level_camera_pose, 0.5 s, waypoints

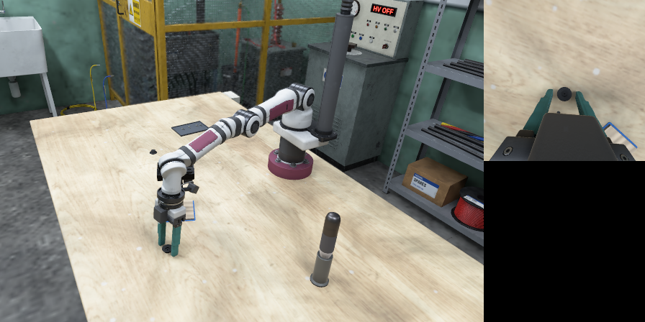R -160 712 744, -7 99 -9, -73 1 68, 46. Camera 728, 3 50 86, 100 -6 0
R460678436493599491427501568046

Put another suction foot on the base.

R460678436493599492427500568040
